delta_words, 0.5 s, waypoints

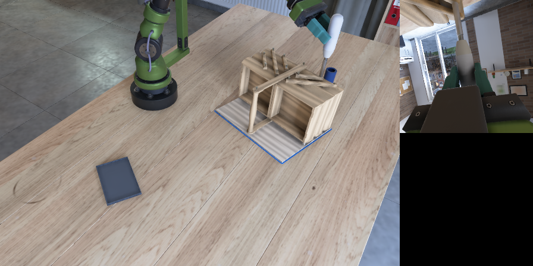R 370 463 884, 57 43 -70, 78 0 63, 33. Camera 1533, 0 69 72, 100 -1 0

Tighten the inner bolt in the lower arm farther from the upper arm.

R left 13 up 29 away 1 tipaway 0 close 33
